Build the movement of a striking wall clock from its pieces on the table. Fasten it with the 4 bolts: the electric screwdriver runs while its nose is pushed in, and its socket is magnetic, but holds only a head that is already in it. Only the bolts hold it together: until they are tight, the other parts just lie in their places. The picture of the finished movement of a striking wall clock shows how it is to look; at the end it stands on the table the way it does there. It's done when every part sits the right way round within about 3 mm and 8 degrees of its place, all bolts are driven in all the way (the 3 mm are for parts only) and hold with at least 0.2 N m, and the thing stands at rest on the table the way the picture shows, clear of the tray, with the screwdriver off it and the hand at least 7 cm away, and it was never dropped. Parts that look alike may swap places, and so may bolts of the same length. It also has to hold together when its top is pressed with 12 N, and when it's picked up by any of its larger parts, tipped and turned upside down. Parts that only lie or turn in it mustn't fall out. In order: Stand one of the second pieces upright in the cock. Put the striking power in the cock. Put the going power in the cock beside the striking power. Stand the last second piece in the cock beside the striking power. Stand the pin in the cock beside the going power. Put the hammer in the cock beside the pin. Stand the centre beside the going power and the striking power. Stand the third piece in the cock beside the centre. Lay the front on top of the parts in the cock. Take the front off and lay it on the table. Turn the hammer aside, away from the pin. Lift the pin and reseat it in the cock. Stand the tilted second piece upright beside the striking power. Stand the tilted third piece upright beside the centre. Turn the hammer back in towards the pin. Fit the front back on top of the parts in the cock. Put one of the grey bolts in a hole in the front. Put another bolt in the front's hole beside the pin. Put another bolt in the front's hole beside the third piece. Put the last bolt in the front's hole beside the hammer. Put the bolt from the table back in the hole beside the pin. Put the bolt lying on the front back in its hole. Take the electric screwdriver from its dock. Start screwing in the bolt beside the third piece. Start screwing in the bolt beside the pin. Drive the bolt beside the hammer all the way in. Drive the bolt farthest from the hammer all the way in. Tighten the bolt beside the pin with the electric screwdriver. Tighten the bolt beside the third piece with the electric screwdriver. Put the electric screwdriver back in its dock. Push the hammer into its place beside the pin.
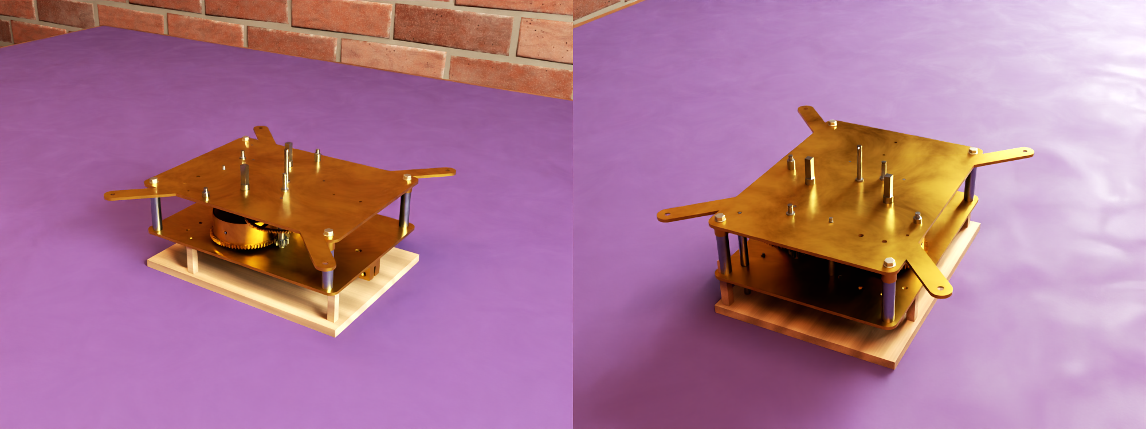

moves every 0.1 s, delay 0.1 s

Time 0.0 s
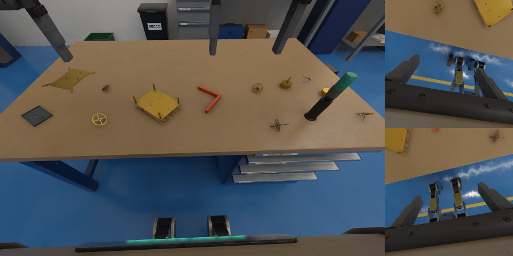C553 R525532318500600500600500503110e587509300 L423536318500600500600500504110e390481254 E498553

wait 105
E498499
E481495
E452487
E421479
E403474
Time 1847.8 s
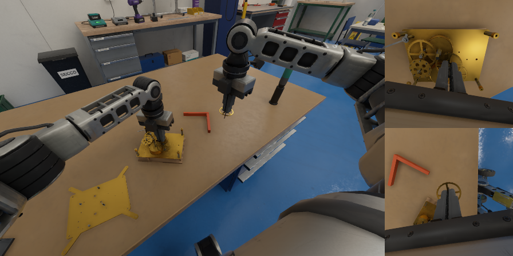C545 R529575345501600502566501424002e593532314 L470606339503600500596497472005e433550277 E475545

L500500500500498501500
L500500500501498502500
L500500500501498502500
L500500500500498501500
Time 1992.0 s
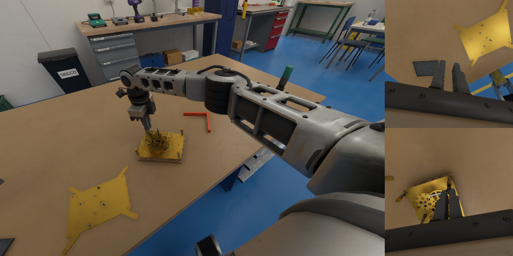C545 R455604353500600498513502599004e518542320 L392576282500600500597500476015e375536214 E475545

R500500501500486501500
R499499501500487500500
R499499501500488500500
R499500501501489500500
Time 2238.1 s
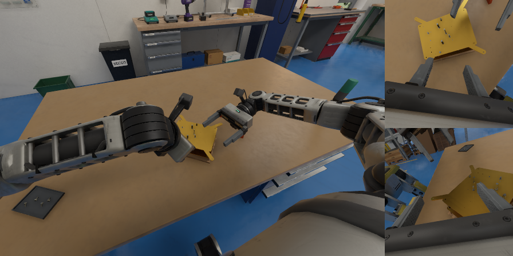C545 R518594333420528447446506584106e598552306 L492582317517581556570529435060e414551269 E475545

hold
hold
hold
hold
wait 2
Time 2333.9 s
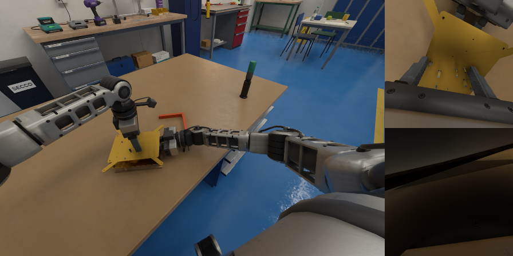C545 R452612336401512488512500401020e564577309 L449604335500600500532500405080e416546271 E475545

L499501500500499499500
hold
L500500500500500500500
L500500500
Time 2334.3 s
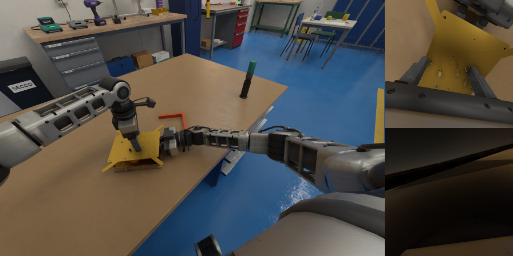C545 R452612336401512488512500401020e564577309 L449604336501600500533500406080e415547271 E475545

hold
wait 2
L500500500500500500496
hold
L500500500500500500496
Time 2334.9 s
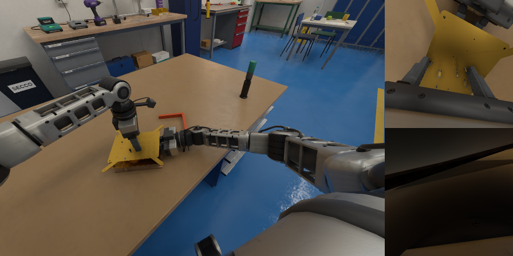C545 R452612336401512488512500401020e564577309 L449604336501600500533500405076e416547271 E475545

hold
L500500500500500500496
hold
hold
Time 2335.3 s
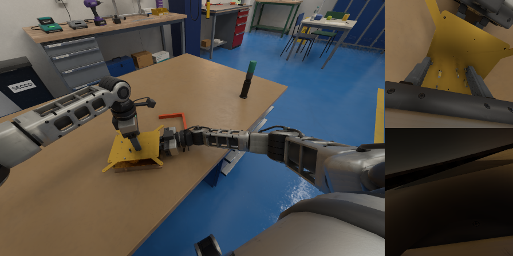C545 R452612336401512488512500401020e564577309 L449604336501600501533500406071e416547271 E475545

hold
L500500500500500500496
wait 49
L500500500500500500490
hold
hold
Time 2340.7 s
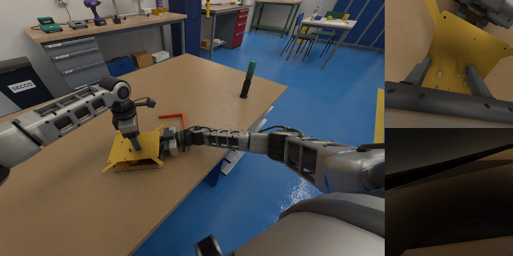C545 R452612336401512488512500401020e564577309 L449604336501600501533500406071e415547271 E475545

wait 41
R500500500500500500496
hold
R500500500500500500497
hold
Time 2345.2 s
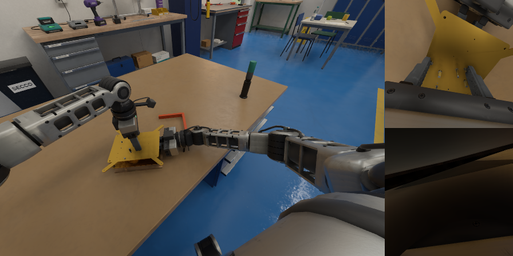C545 R452612336401512488512500401016e564577309 L449604336501600501533500406071e416547271 E475545

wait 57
L500500500500500499500
hold
L500499500
hold
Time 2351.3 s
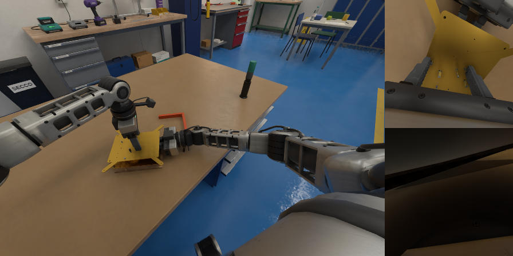C545 R452612336401512488512500401013e564577309 L449604336502600501533500406071e415547271 E475545

hold
hold
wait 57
L500499500500500499500
hold
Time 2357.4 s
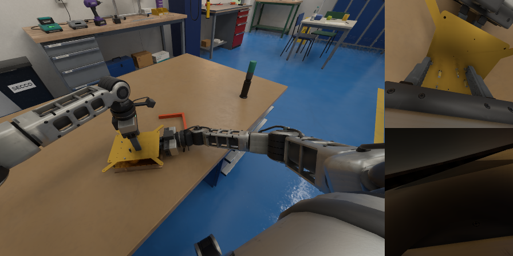C545 R452612336401512488512500401013e564577309 L449604336502600501533500406071e415547271 E475545

L500498500
hold
hold
hold
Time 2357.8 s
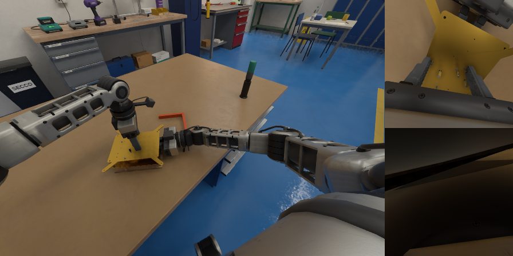C545 R452612336401512488512500401013e564577309 L449604336502600501533500406071e415547271 E475545

hold
hold
hold
hold
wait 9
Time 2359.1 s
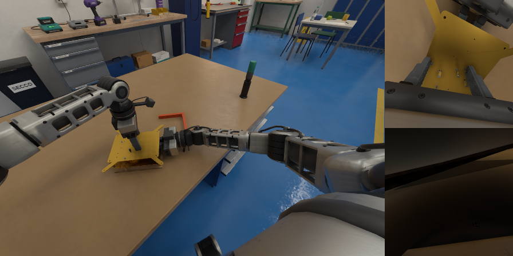C545 R452612336401512488512500401013e564577309 L449604336503600501533500406071e415547271 E475545

hold
hold
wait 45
R501500500
hold
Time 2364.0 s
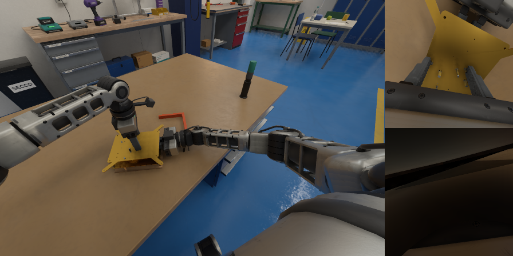C545 R452612336401512488512500401013e564577309 L449604336502600501533500406071e415547271 E475545

R502499499
hold
hold
hold
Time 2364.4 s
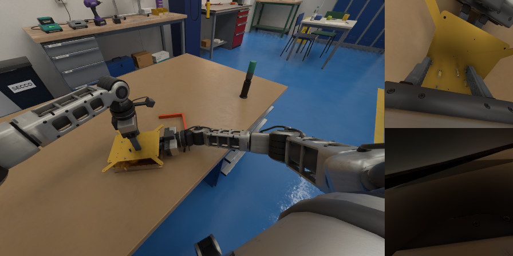C545 R453611336401512488512500401013e564577309 L449604336502600501533500406071e415547271 E475545

hold
hold
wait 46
R500500500500500500497
R500500500500500500496
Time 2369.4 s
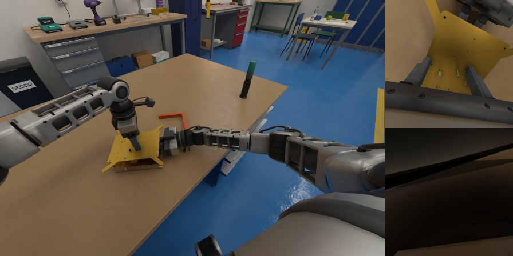C545 R453611336401512488512500401013e564577309 L449604336502600501533500406071e415547271 E475545

hold
R500500500500500500497
hold
hold
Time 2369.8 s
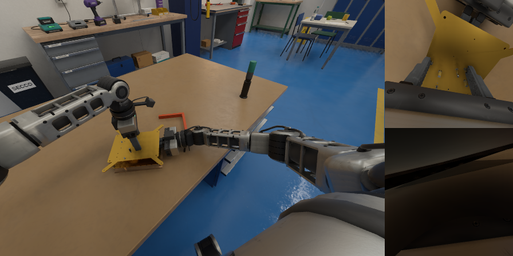C545 R453611336401512488512500401003e564577309 L449604336502600501533500406071e415547271 E475545

hold
hold
R500500500500500500496
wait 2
R500500500500500500508
hold
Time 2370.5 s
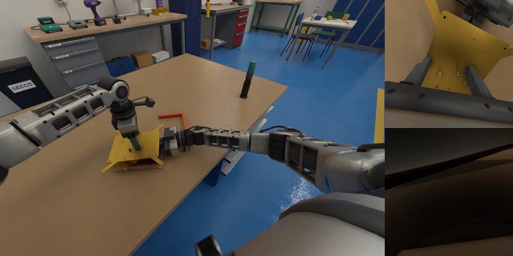C545 R453611336401512488512500401003e564577309 L449604336502600501533500406071e415547271 E475545

hold
hold
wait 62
R500500499500500500506
hold
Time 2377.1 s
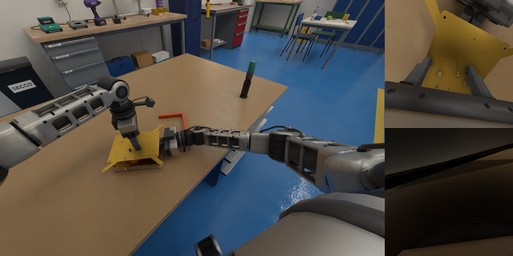C545 R453611336401512488512500401003e564577309 L449604336502600501533500406071e415547271 E475545

hold
hold
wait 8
R500499500 L500499501
hold
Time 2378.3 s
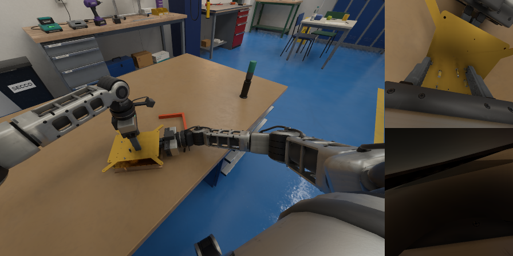C545 R453611336401512488512500401003e564577309 L449604336502600501533500406071e415547271 E475545

L500499500
R500500500 L500499499
hold
L501499500
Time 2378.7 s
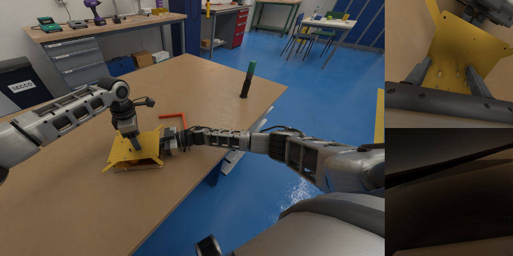C545 R453611336401512488512500401003e564577309 L449604336502600501533500406071e415547271 E475545

hold
L501499499
L501499499
L501499500500500499500
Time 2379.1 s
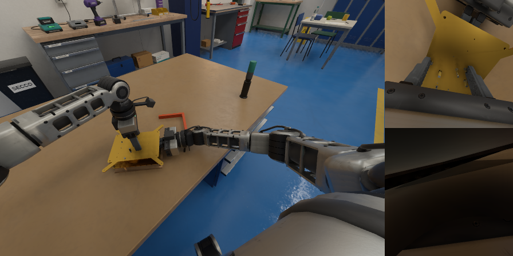C545 R453611336401512488513500401003e564577309 L449604336502600501533500406071e415547271 E475545

hold
hold
hold
hold
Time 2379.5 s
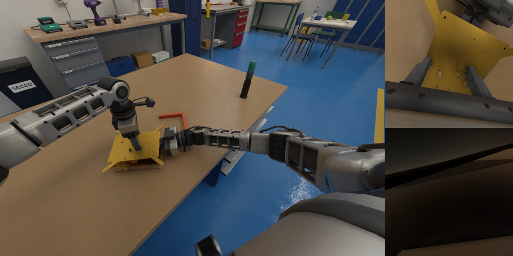C545 R453611336401512488512500401003e564577309 L449604336503600501533500406071e415547271 E475545

hold
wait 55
L500500500500500500500
hold
L500500500500500501500
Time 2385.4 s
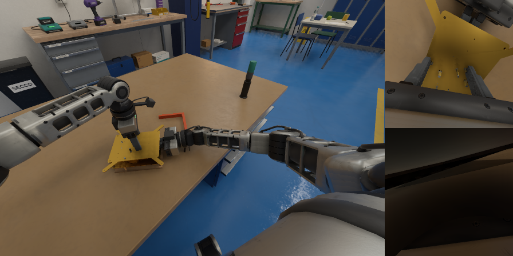C545 R453611336401512488512500401003e564577309 L449604336502600501533500406071e415547271 E475545

hold
hold
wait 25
R500500500500500500514
R500500500500500500505
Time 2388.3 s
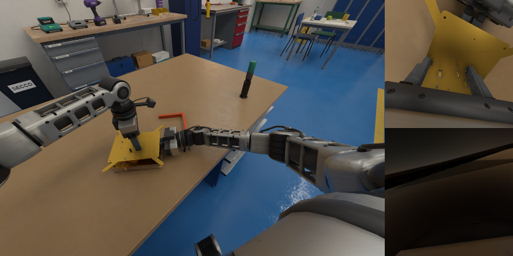C545 R453611336401512488512500401003e564577309 L449605336502600501533500406071e416547271 E475545

R500500500500500500505
hold
hold
hold
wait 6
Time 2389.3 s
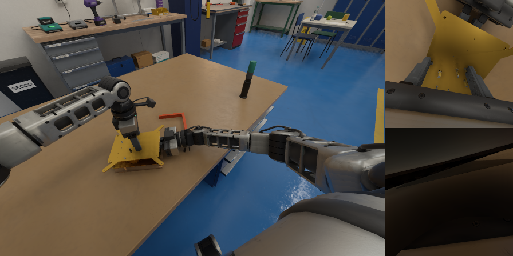C545 R453611336401512488512500401009e564577309 L449605336502600501533500406071e416547271 E475545

hold
hold
hold
hold
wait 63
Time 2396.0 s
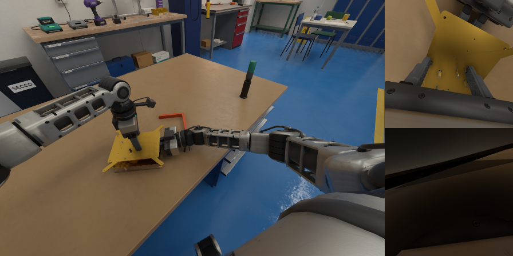C545 R453611336401512488512500401009e564577309 L449605336502600501533500406071e416547271 E475545

R501499500
R503499500
R504500501500500500503
R505500501
R506499501
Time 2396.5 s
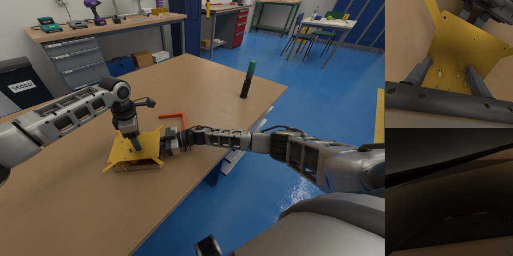C545 R454611336401512488513500401012e565577309 L449605336502600501533500406071e416547271 E475545

R507499501
R509498502
R512498502
R515498502500500500504
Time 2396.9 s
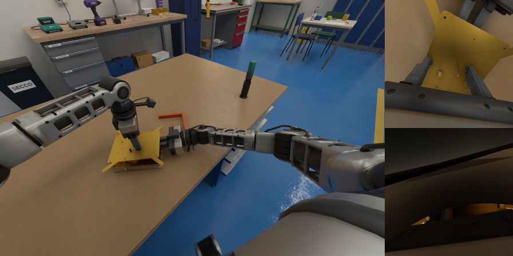C545 R457611337401512488512500401012e568576309 L449605336502600501533500406071e416547271 E475545

R515498501e512494501
R515497502
R515498503500500500497
R515498502
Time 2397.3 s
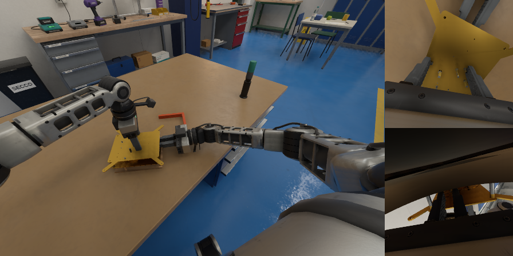C545 R465610338401512488512500401016e573574309 L449604336502600501533500406071e416547271 E475545

R515498501
R516497502500500501514
R518497502
R520497502500500500526
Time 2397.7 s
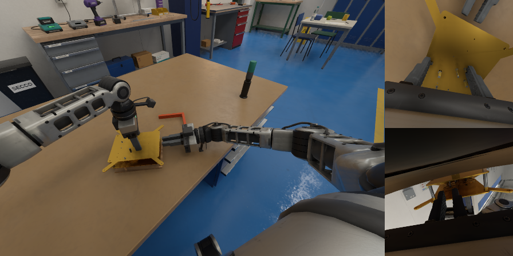C545 R472609339401511488512500401027e578572307 L449604336502600501533500406071e416547271 E475545

R520497503
R516498503
R508499501
hold
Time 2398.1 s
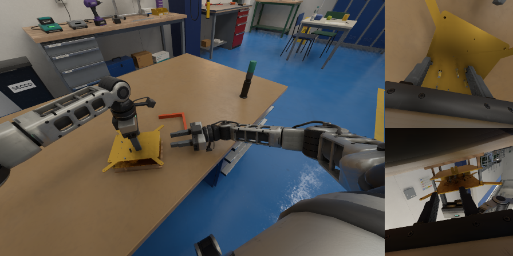C545 R479608340401512488512500401041e584570306 L449604336502600501533500406071e415547271 E475545

hold
hold
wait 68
L500499500500501500500
L499499499
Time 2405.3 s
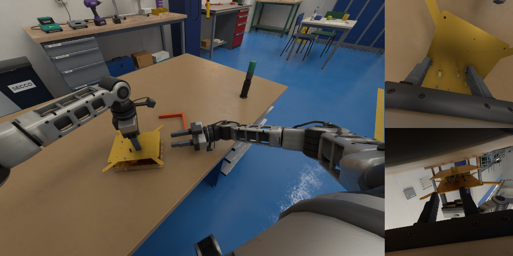C545 R479608340401511488512500401041e584570306 L449604336502600501533500406071e416547271 E475545

L499500499500501500500
hold
hold
hold
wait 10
